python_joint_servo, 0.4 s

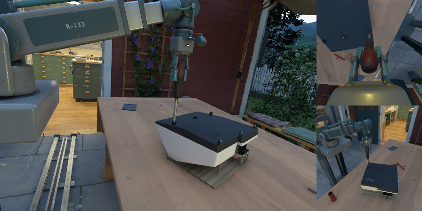R joints -5 107 41 41 -2 -107 -101, 567 35 1091, 1 -4 -100, -96 -27 0, 33. Torso joints 668. Base. Camera 261 -583 1163, 35 90 -26, 94 -33 10
arm.servo_j([-0.085, 1.872, 0.041, 0.041, -0.039, -1.869, -1.770])
arm.gripper.move(0.033)
torso.move(0.668)
base.move(0.000, 0.000, 0.000)

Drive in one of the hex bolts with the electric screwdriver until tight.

arm.servo_j([-0.083, 1.873, 0.041, 0.042, -0.039, -1.869, -1.772])
arm.gripper.move(0.015)
